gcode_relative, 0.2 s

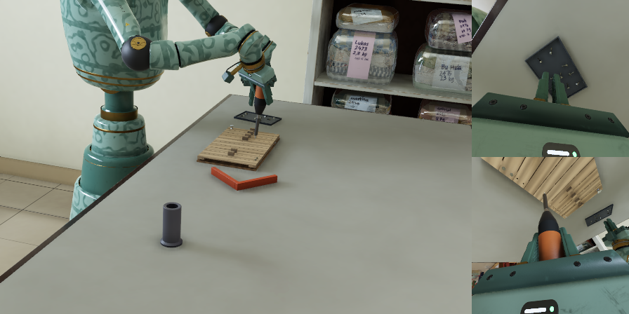R 533 -152 187, 17 50 -85, -84 53 15, 37. L 418 229 65, -14 17 -98, 86 52 -3, 9. Base. Camera 902 -1881 643, -23 91 -34, 96 27 6

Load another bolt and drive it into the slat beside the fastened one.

T1 G91 G1 X5.2 Y-14.0 Z-1.6 A-2.5 B-1.8 C0.9 S0.2
T2 G91 G1 X1.6 Y7.2 Z-3.3 A-2.2 B-1.1 C-13.7 S9.4
